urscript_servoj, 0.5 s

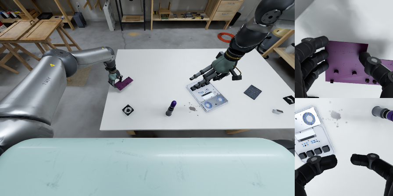R joints 135 57 -129 117 -80 20 43, 459 -336 357, 0 0 -100, -18 98 0, 18, tips 0 -19 129, 23 99 132, 0 17 130, -23 103 129. L joints 83 18 -123 47 -58 15 -96, 670 263 74, 3 4 -100, 74 -68 0, 47, tips 0 33 145, 23 -32 147, 0 -32 147, -23 -32 147. Torso joints 813. Base. Head 0 60. Camera 123 -1 762, 50 0 -87, 0 -100 0
servoj([2.3542, 1.0007, -2.2547, 2.0486, -1.3936, 0.3453, 0.7557]) # right
rq_move(218) # right
set_thumb([0.000, -0.019, 0.129]) # right
set_index([0.023, 0.099, 0.132]) # right
set_middle([0.000, 0.017, 0.130]) # right
set_ring([-0.023, 0.103, 0.129]) # right
servoj([1.4558, 0.3083, -2.1500, 0.8152, -1.0164, 0.2662, -1.6798]) # left
rq_move(159) # left
set_thumb([0.000, 0.033, 0.145]) # left
set_index([0.023, -0.032, 0.147]) # left
set_middle([0.000, -0.032, 0.147]) # left
set_ring([-0.023, -0.032, 0.147]) # left
set_torso([0.813])
set_base([0.000, 0.000, 0.0000])
set_head([-0.0015, 1.0488])

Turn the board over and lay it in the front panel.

servoj([2.3546, 1.0039, -2.2561, 2.0480, -1.3940, 0.3443, 0.7520]) # right
set_index([0.023, 0.103, 0.129]) # right
set_middle([0.000, 0.018, 0.130]) # right
servoj([1.4567, 0.3081, -2.1490, 0.8176, -1.0178, 0.2653, -1.6783]) # left
rq_move(189) # left
set_thumb([0.000, 0.019, 0.142]) # left
set_index([0.023, -0.024, 0.145]) # left
set_middle([0.000, -0.024, 0.146]) # left
set_ring([-0.023, -0.024, 0.146]) # left
set_base([0.000, -0.010, 0.0002])
